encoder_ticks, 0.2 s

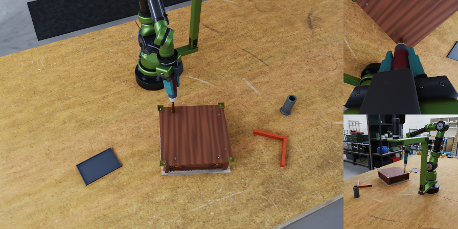R joints 1 -15 -8 124 -17 76 -69, 274 -28 234, 14 8 -99, 60 -80 2, 33. Camera 943 -341 1097, -53 24 -81, 41 91 1
2057,1874,1954,3458,1856,2910,1268,33

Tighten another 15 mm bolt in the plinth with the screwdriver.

2056,1875,1954,3447,1850,2931,1261,25
